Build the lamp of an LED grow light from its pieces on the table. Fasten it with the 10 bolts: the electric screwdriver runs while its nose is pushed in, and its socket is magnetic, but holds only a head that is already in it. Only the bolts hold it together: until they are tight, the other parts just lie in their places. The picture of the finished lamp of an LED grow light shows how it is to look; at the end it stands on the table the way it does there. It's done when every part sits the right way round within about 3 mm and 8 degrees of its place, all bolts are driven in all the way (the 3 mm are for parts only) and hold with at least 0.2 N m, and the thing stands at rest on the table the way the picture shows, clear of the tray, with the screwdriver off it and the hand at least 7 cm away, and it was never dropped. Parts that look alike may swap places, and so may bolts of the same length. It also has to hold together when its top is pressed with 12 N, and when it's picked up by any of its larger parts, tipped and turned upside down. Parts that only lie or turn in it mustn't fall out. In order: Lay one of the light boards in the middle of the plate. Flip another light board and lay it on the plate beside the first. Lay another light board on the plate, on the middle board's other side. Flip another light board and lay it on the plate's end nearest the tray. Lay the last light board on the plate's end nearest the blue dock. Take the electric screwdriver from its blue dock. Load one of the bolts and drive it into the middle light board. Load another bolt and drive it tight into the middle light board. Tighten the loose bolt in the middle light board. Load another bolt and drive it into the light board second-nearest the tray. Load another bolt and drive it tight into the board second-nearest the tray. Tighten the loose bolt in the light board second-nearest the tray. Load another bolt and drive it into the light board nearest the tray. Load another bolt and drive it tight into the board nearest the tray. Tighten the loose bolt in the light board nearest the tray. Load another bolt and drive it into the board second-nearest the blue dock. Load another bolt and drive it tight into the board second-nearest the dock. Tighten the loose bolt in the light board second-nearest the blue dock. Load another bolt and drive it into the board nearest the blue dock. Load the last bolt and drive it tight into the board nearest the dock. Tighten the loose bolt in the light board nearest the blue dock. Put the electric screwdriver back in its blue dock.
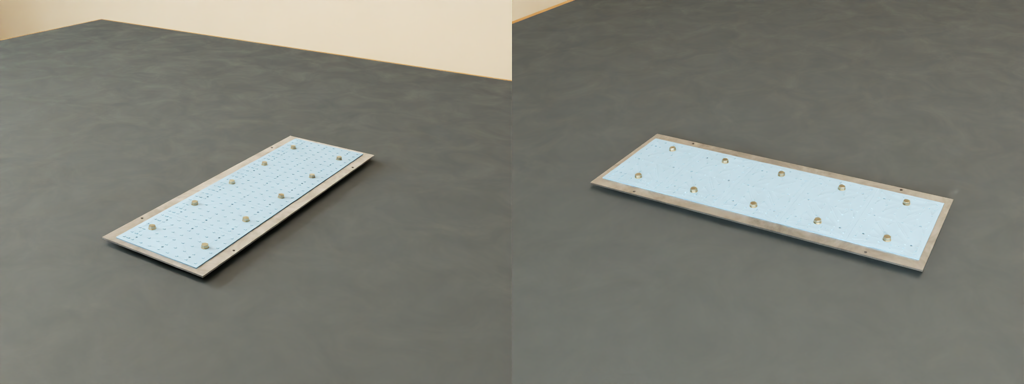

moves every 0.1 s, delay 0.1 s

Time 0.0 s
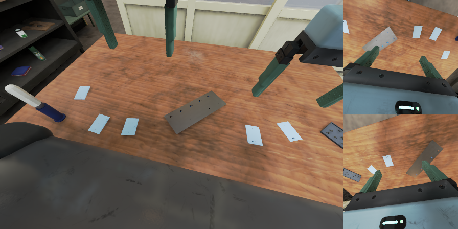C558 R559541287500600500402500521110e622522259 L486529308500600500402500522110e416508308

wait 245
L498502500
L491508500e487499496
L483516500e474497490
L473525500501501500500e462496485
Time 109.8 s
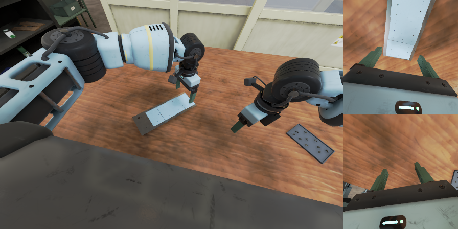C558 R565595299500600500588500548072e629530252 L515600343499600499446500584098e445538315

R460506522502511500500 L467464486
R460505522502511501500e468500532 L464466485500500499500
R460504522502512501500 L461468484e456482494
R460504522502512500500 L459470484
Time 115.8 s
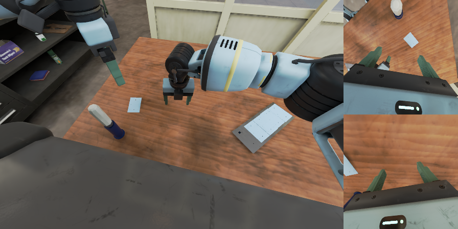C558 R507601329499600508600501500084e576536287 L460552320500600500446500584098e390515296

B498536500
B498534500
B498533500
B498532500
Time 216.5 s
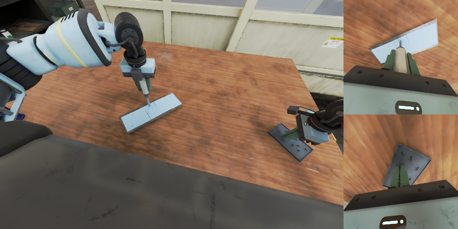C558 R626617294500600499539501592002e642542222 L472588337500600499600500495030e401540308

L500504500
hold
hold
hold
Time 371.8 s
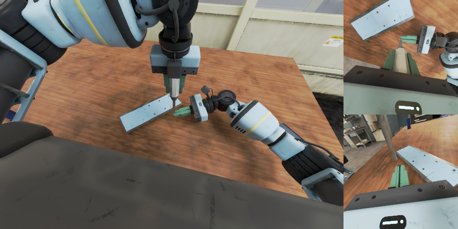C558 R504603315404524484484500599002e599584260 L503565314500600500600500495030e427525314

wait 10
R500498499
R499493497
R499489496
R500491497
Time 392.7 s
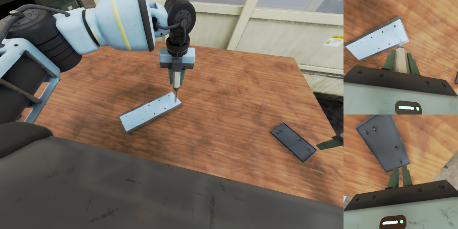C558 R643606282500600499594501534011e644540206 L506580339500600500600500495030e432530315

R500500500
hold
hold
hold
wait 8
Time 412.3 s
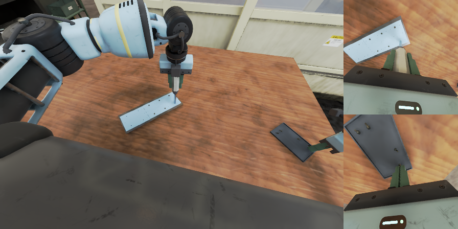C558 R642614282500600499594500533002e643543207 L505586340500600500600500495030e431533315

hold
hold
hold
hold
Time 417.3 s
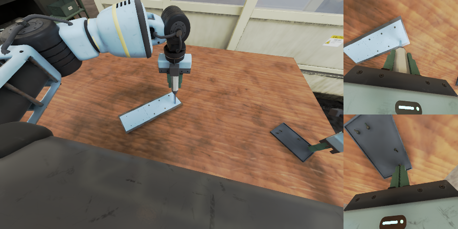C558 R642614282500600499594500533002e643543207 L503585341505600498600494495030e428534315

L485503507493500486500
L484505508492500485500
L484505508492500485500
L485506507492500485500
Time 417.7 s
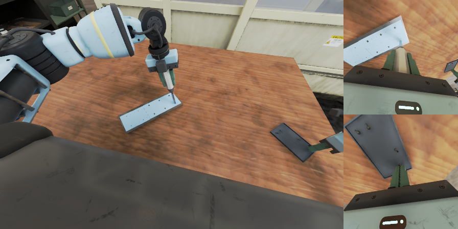C558 R642614282500600499594500533002e643543207 L498586343525596488597475497030e418539313

L485506507493500486500
L488504505494500489500
L492502503496500492500
L496498502498500495500
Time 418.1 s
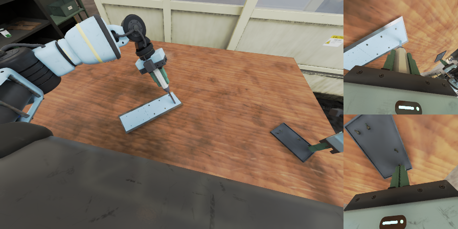C558 R642614282500600499594500533002e643543207 L492588346543588479590456500030e409546310

L498493501499500499500
L500486502501500504500
L502479503504500508500
L506475508509500517500
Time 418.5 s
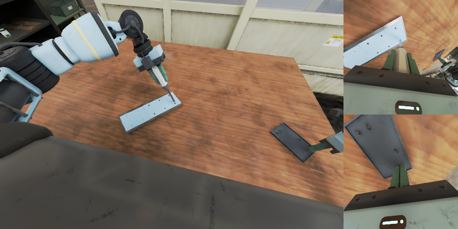C558 R642614282500600499594500533002e643543207 L491584347542589479591457500030e408545310

L510477512512500526500
L513485511513500527500
L512496508511500522500
L506505504507500513500
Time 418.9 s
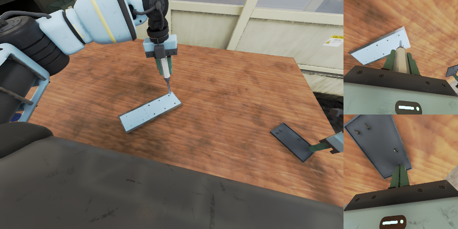C558 R642614282500600499594500533002e643543207 L496577351509600495600491495030e422533314

L502508500503500506500
L500506499
hold
hold
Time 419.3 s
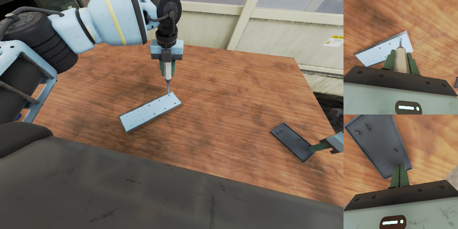C558 R642614282500600499594500533002e643543207 L497580351500600500600500495030e429531315

hold
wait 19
L500503501
L500509503
L500511503
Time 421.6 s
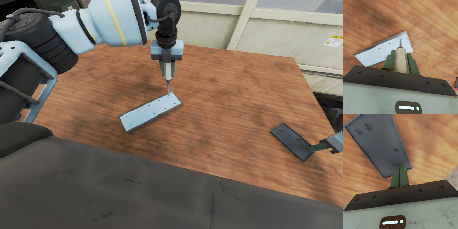C558 R642614282500600499594500533002e643543207 L497581352500600500600500495030e429531315

L500506502
hold
hold
hold
hold
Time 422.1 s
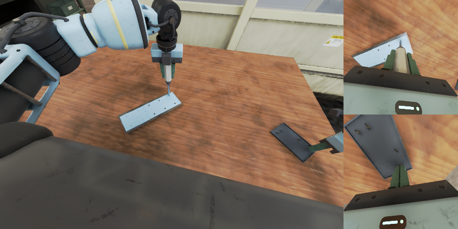C558 R642614282500600499594500533002e643543207 L497584353500600499600500495030e430533315

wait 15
L500500500
L500504500
L500509500
L500510500
hold
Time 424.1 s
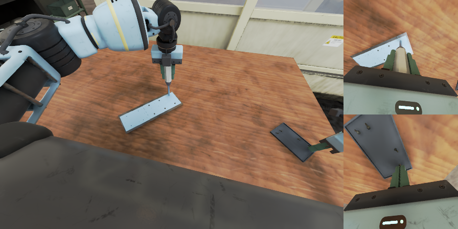C558 R642614282500600499594500533002e643543207 L497585353500600500600500495030e429534315

hold
hold
hold
hold
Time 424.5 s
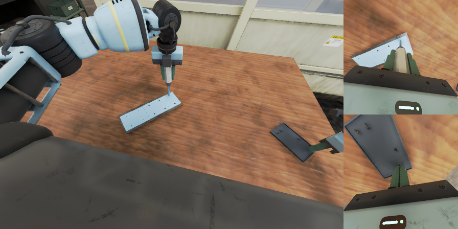C558 R642614282500600499594500533002e643543207 L497586353500600499600500495030e430534315

L500505500
hold
hold
hold
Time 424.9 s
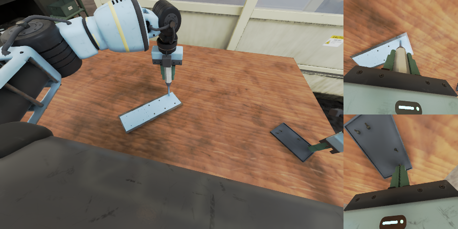C558 R642614282500600499594500533002e643543207 L497586353500600499600500495030e430534315

hold
hold
hold
hold
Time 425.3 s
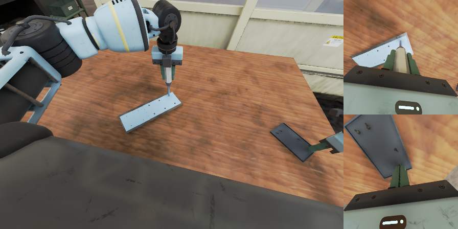C558 R642614282500600499594500533002e643543207 L497586353500600500600500495030e430534315

hold
hold
hold
hold
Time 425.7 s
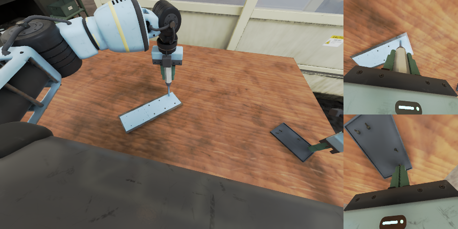C558 R642614282500600499594500533002e643543207 L497586353500600500600500495030e430534315

hold
hold
hold
hold
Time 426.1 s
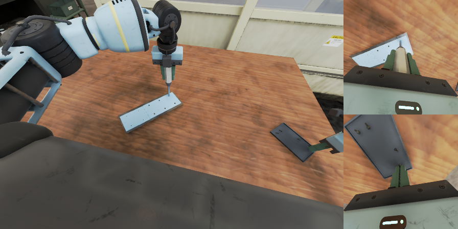C558 R642614282500600499594500533002e643543207 L497586353500600500600500496030e430534315

hold
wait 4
R498496500500499501500 L499503498502500499500
R496487501500497503500 L498500494505500498500
R488480504500493506500 L497499490510500497500
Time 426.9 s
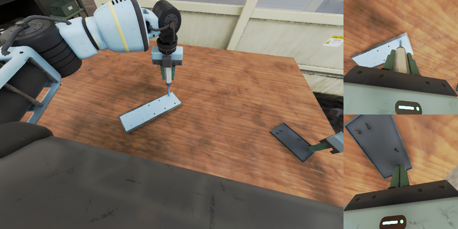C558 R642613282499600499594501533002e643542207 L497586352500600501600500495030e429534315

R475478508499489510500 L496501486513500497500
R463481512499486514500 L496503485515500496500
R455486514500484516500e499501518 L495505484516500495500
R451492515501484516500 L495506484516500495500
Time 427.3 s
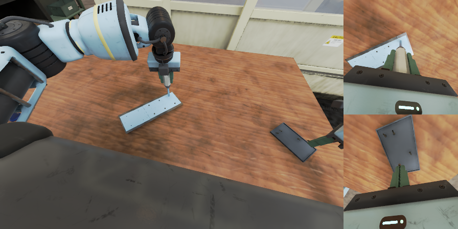C558 R632604285486599498587514547002e643542210 L496586347505598520600496495030e419534314

R451494515502485516500 L495507485516500495500
R451497515502486516500 L496506487513500496500
R450499516503486515500 L497504490510500497500
R450500517504486515500 L498501493506500498500
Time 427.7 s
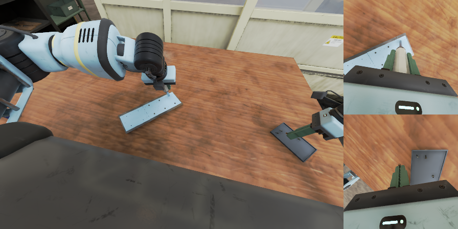C558 R611601291463593494568531566002e642544219 L494588340512590542599490493030e410536311

R449500516505487515500 L499497496503500499500
R449501515506488515500e491511523 L500492498
R450500515506489515500 L501486498499500500500
R451500515506489515500 L501481495497500501500
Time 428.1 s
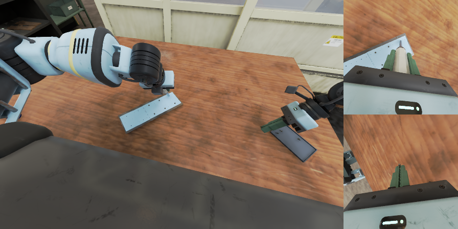C558 R586602299443582490543539582002e638552232 L493587338513587548599489493030e408535310

R450501514507489515500 L501478492495500502500
R451500515508490515500 L503474488494500502500
R451500515508491515500 L506471484492500502500
R451501515508492515500e483518523 L508472482490500503500
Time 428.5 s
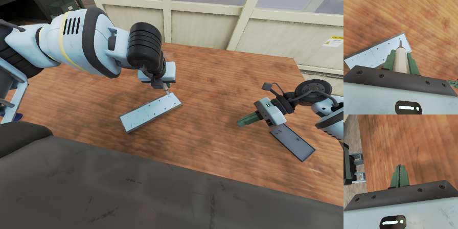C558 R567602304430570488522538590002e633558239 L494579335512590542599490493030e410532311

R450501514509492515500 L509474481490500503500
R450502513510492515500 L509477480490500503500
R449501512510493515500 L508478480489500503500
R449502511510494515500 L509482479489500503500e516487502
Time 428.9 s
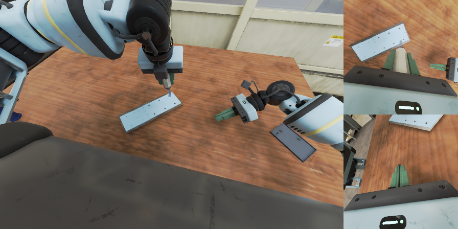C558 R545602310417554486502529596002e624567249 L497567326508596528600494495030e416525312

R449502511510495514500 L509485478489500503500
R449501510510495514500 L509489480489500503500
R449502508510495515500 L508496483489500504500
R454500505510497513500 L507501488490500503500
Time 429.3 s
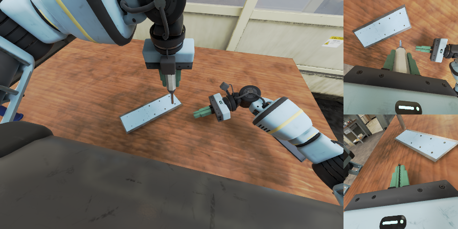C558 R520604316408535484487511599002e606581258 L502562317502600509600498495030e425522314

R462500500507498509500 L504507494493500502500
R472499498505499506500 L502510498496500501500
R481499498 L501509500
R490500498 L500506500
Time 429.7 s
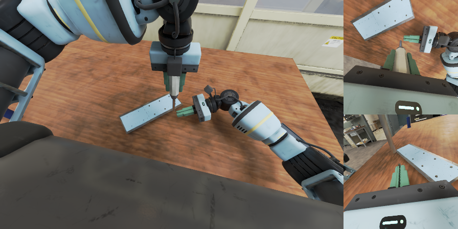C558 R506604316404524484484500599002e599585260 L503564314499600500600501495030e428524314

R496500499 L500502500
hold
hold
hold
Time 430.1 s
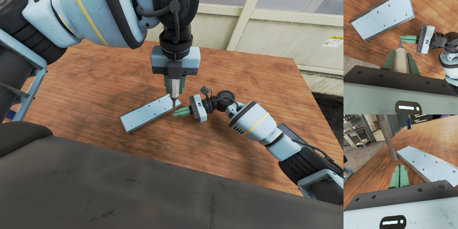C558 R503604316404524484484500599002e598586260 L503566314499600500600501495030e428525314

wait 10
R500499499
R501495498
R501490496
R501490496
R500495498
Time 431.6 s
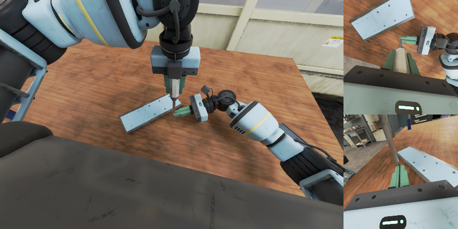C558 R503602315404524484484500599002e599585260 L503566314499600500600501495030e428525314

R500498499
hold
R500500500
hold
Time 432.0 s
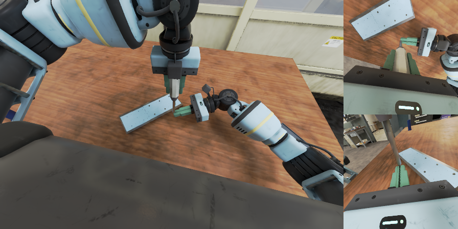C558 R503601314404524484484500599002e600585259 L503566314499600500600501495030e427525314

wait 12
R500498500
R500493500
R500490500
R500491500
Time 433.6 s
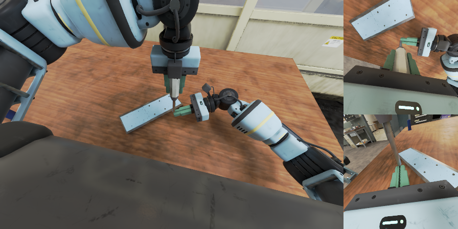C558 R503599314404525484484500599002e600584260 L503565314500600500600500495030e428525314

hold
hold
hold
R500497500
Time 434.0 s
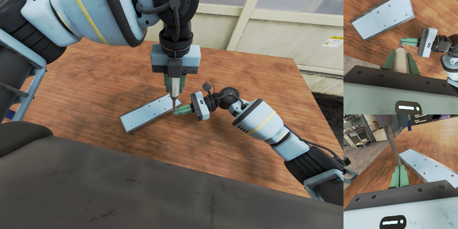C558 R503598314404525485484500599002e601584260 L503565314500600500600500495030e428524314

hold
hold
hold
hold
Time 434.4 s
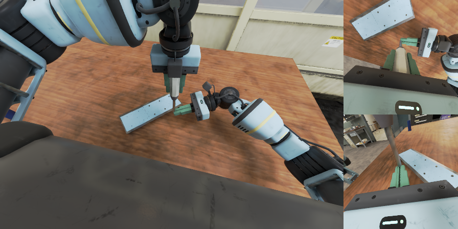C558 R503598314404525484484500599002e601584260 L503565314500600500600500495030e428524314

hold
hold
hold
hold
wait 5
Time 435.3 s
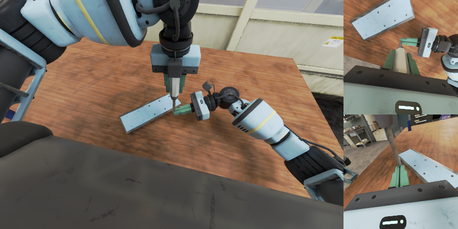C558 R503598314404525484484500599002e601584260 L503565314499600500600501496030e428524314

hold
hold
L500503500
R500498500500500501514
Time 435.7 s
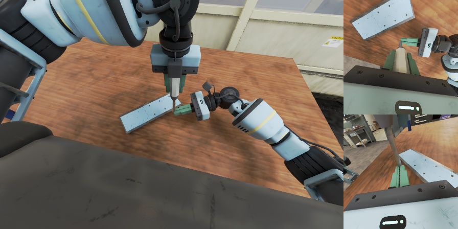C558 R503598314404525484484500599001e601584260 L503565314499600500600501495030e428524314

R500499500
hold
hold
hold
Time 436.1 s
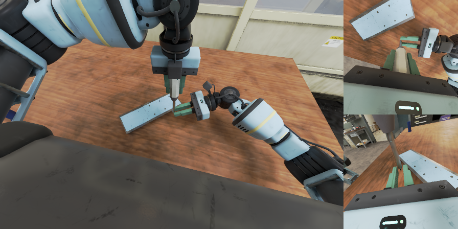C558 R503597314404524484484499599015e601584260 L503566314499600500600501495030e428525314

R505504500 L500496500
R512507501 L500492500
R523510502498501496500 L498488500
R533512502495502492500 L494486501
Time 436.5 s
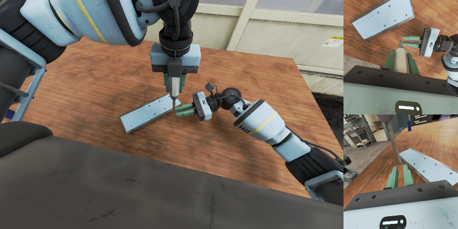C558 R509600315405526485484501599015e603584258 L503563315499600500600501495030e427524314

R542511500493502488500 L487487503
R548508497493503486500 L480490506e480492495
R550504494493504485500e531480488 L474495508e473488493
R550501492492504485500 L471499509
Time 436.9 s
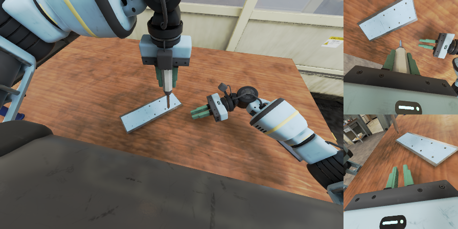C558 R529604315411543486491513599015e614576254 L495561317500600500600500495030e419521312

R549502490491505485500 L470505508
R551494493494506486494 L471502509
R551498490493506486500 L471509508e473505491
R551498489493506485500e523476483 L471510509
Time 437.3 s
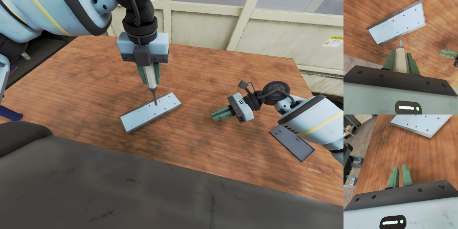C558 R551601310421560488504525597008e626566246 L482561320500600500600500495030e407521308

R551498489493506485500 L472510509
R551497492495507485500 L473508509
R550503489494507485500 L473515507
R551498488495508485500 L474514508
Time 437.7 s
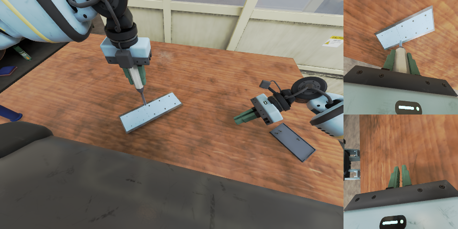C558 R570602306433573489518531593008e632559241 L471566324500600500600500495030e399523305

R551498487495509486500 L476515507
R552498488495509486500 L479517506
R552499489496509485500 L484517505
R551499488496510484500 L490516503
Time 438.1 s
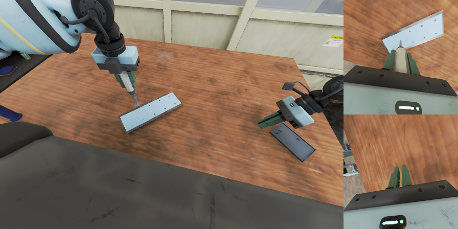C558 R593601301449585491537531587008e638552232 L462573327500600500600500495030e390528301

R550499488497510485500e508485482 L496513501
R551498489498511485500 L498511500
R552499489498511484500 L499508500
R551501489498512484500 L500505500
